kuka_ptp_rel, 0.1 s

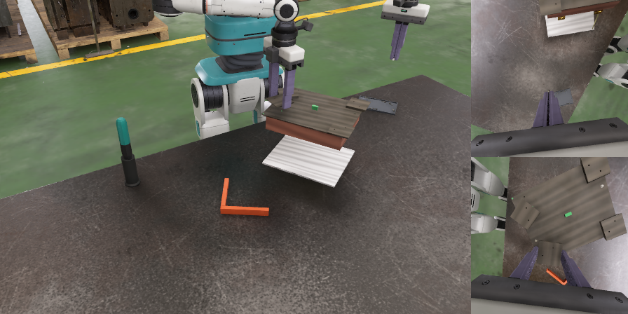R joints 97 20 -96 87 -84 87 -32, 484 -64 231, 0 0 -100, 99 15 0, 58. L joints 66 73 -53 110 -92 106 -15, 399 390 263, 0 1 -100, -76 -65 0, 2. Torso joints 409. Base. Camera 1434 -548 802, -76 28 -59, 34 94 0

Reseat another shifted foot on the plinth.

R: PTP_REL {A1 0.08, A2 0.63, A3 -0.12, A4 0.78, A5 0.02, A6 -0.17, A7 5.73}
R: GRIP(48.3)
L: GRIP(0.1)
